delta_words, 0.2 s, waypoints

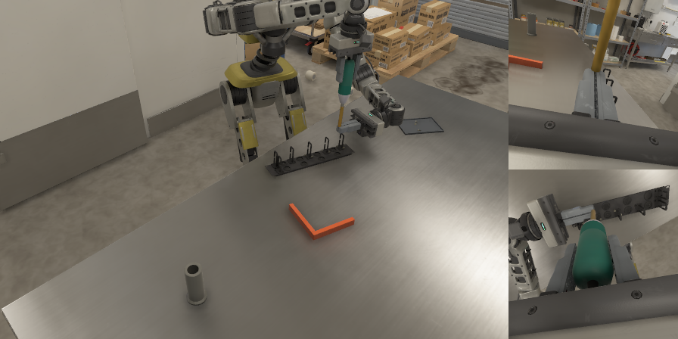R 262 524 1091, 1 100 -1, -91 0 -40, 36. L 271 703 1093, -90 -2 -43, -43 0 90, 1. Base. Camera 1590, 0 62 78, 100 0 0

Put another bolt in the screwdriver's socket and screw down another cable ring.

R up 2 tipaway 1 close 10 L right 1 up 1 tipaway 0 open 14 B500500500
